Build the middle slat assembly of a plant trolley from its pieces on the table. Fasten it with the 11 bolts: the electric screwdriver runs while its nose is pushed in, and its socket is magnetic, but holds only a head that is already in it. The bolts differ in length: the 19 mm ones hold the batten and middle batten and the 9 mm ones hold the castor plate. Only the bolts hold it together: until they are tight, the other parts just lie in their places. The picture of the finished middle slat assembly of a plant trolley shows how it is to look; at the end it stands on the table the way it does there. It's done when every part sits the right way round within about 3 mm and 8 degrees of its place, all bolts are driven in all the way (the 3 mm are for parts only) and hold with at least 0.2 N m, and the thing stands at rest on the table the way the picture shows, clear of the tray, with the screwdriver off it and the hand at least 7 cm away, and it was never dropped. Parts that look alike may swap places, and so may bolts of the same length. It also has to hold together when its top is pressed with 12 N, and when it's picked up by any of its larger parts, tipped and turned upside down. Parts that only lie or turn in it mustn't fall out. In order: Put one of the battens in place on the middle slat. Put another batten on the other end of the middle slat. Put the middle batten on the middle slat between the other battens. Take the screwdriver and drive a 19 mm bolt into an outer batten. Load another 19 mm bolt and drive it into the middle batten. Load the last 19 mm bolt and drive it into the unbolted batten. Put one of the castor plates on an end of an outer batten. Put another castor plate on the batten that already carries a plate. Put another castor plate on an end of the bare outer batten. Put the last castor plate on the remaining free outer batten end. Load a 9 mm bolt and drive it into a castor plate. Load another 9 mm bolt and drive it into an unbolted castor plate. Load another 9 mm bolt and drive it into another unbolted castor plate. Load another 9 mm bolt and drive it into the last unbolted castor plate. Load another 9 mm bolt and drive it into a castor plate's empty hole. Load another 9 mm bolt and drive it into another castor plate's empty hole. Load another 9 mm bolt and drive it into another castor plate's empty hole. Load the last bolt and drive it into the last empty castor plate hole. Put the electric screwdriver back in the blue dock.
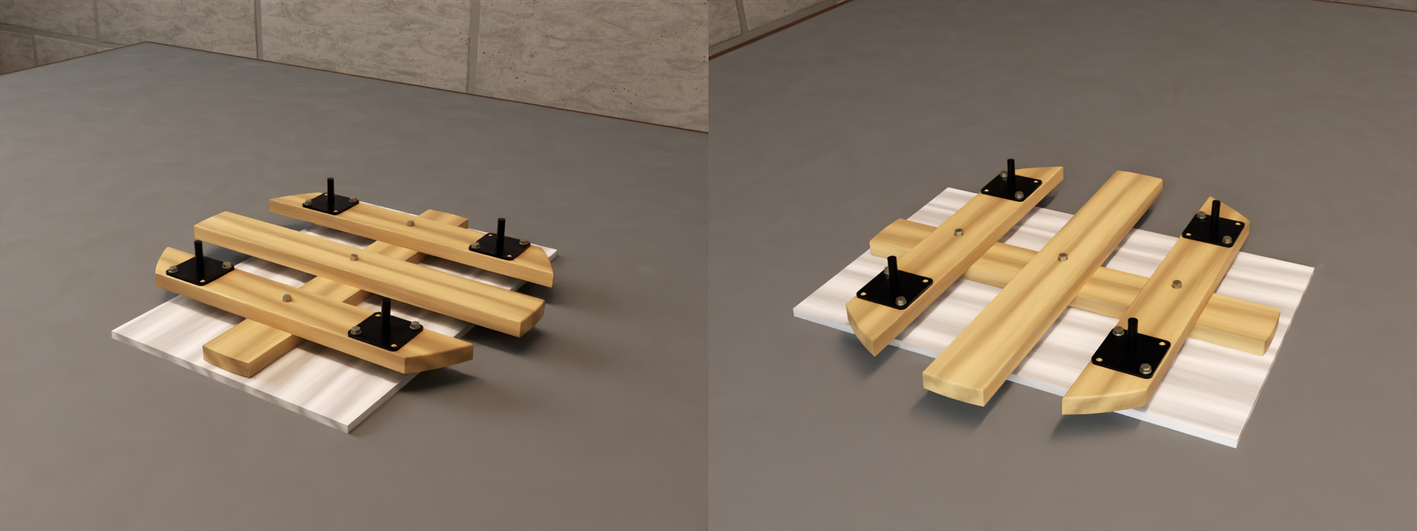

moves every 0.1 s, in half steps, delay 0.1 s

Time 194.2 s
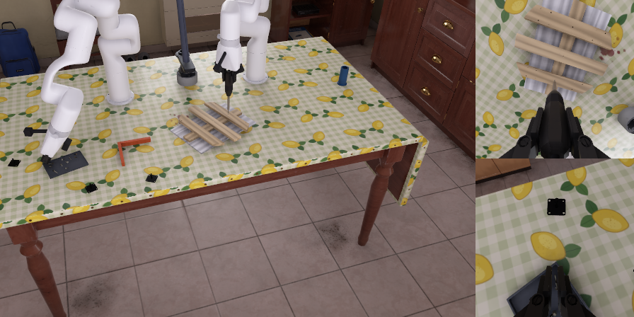C541 R326793586450587502504500600008e378673662 L498750666499600500412500548031e529660765

hold
hold
hold
hold
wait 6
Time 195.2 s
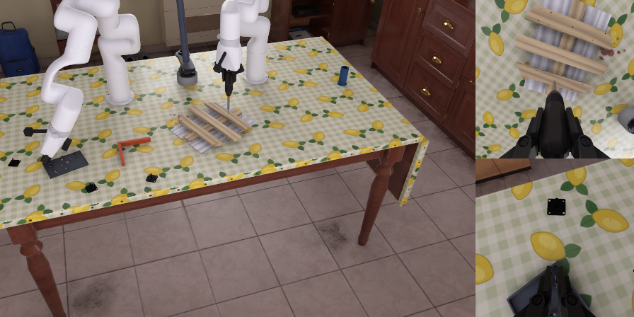C541 R326793586450587502504500600008e378673662 L498750666499600500412500548031e529660765

hold
hold
hold
hold
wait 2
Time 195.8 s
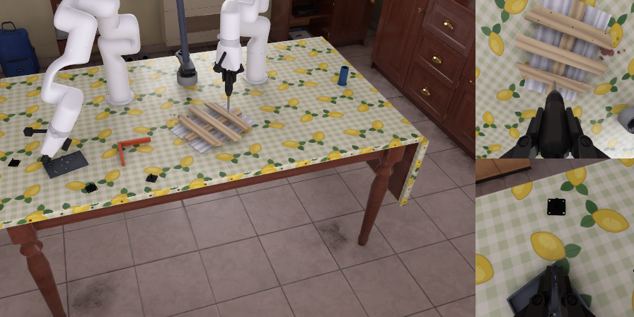C541 R326793586450587502504500600008e378673662 L498750666499600500412500548031e529660765

hold
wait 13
R499504502
R499508504502502501500 L498500499
R499512504
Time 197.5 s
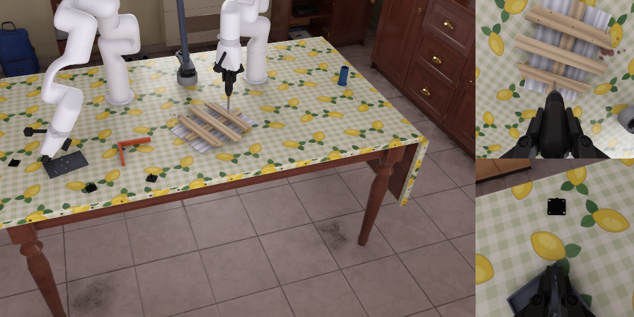C541 R326793586450587502504500600008e378673662 L498750666499600500412500548031e529660765

R500510500500502500500 L497500501
R500506500 L500500500
R500506500
R500506500 L500502500
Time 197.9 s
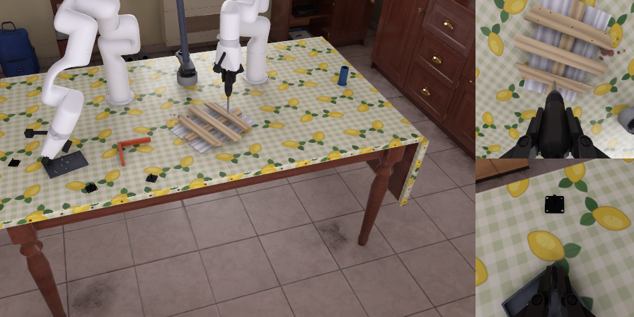C541 R326795587450587503505500600008e378674661 L498750666499600499412500548031e529660764

R500506500 L500502500
L500502500
hold
L501500498501500498500
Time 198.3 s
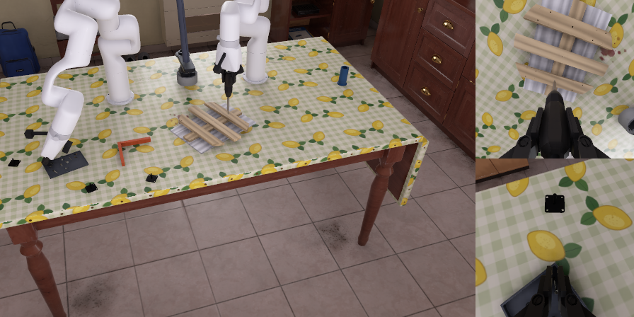C541 R326796587450587503505500600007e378675660 L498751666499600499412500548031e529660764

L501502498
R500504500500500500495 L500502500
hold
hold
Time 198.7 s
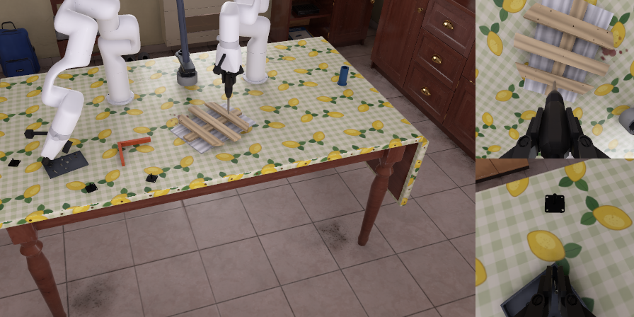C541 R326796587450587503505500600004e378675660 L498752666500600500412500548031e528660764

R499504502500500500495
hold
hold
hold
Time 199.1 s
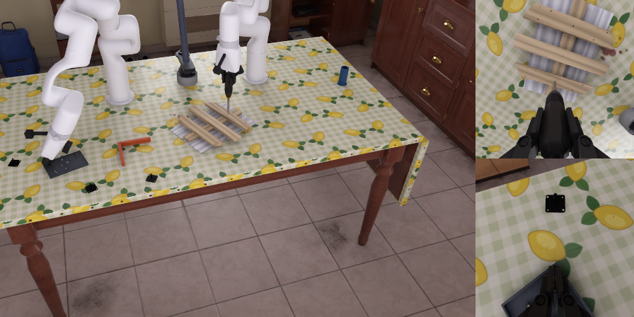C541 R326796587450587502505500600002e378675660 L498752666500600500412500548031e528660764

hold
hold
Re525506495
hold
hold
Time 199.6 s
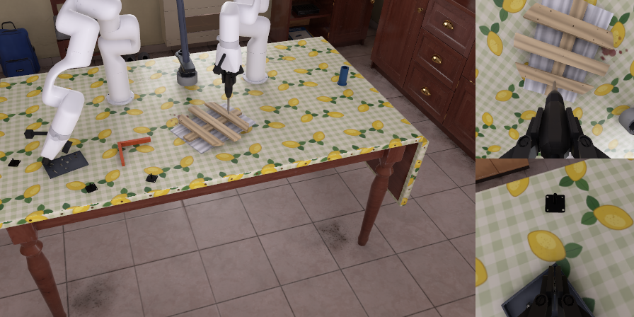C541 R326796587450587502505500600001e380675660 L498752666500600500412500548031e528660764

hold
hold
hold
hold
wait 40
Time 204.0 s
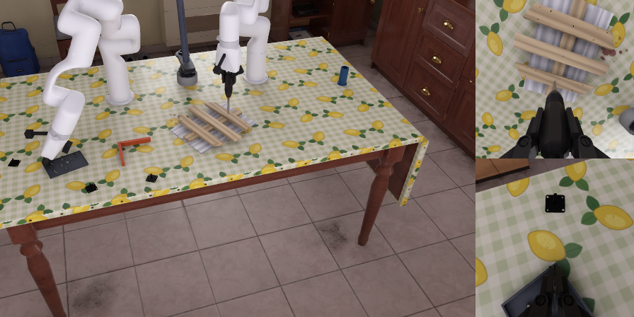C541 R326796587450587502505500600001e381675660 L498752666500600500412500548031e528660764

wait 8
R499498502 L500502500
R499486502 L500510500
R506466502501498498500 L500514500
R518442503504498495500 L500512500
